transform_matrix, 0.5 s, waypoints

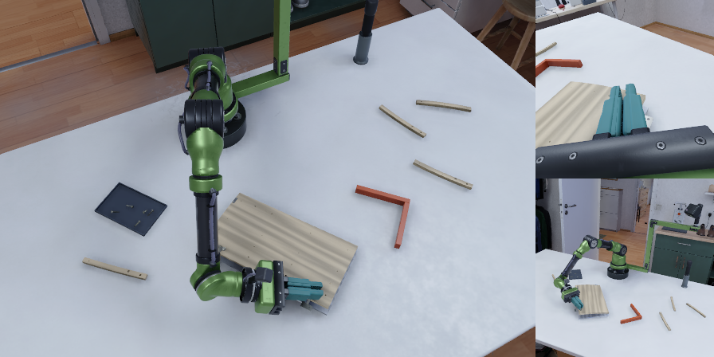R 560 -10 62, 41 88 -26, 91 -42 1, 6. Camera 854 -260 967, -53 26 -81, 45 90 0
matrix: 0.102 0.909 0.405 0.560 0.244 -0.418 0.875 -0.010 0.964 0.009 -0.265 0.062; gripper: 0.006

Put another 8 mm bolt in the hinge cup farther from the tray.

matrix: 0.091 0.908 0.409 0.560 0.221 -0.418 0.881 -0.010 0.971 0.010 -0.239 0.060; gripper: 0.000
